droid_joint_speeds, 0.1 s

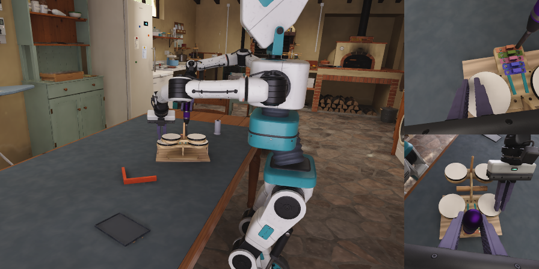R joints 111 48 -122 80 -35 72 94, 499 -193 985, -12 60 -79, 98 20 0, 35. L joints 87 10 -106 66 103 -45 164, 587 -74 854, 19 -46 -87, -92 -38 0, 13. Torso joints 352. Base. Camera -5 1240 1311, 27 -92 -29, -96 -29 4

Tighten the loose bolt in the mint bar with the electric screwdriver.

[0.05, 0.01, 0.01, 0.01, 0.00, 0.05, 0.04, 0.80, 0.00, 0.00, 0.00, 0.01, 0.00, 0.00, 0.01, 0.90, 0.000, 0.000, 0.000, 0.00]
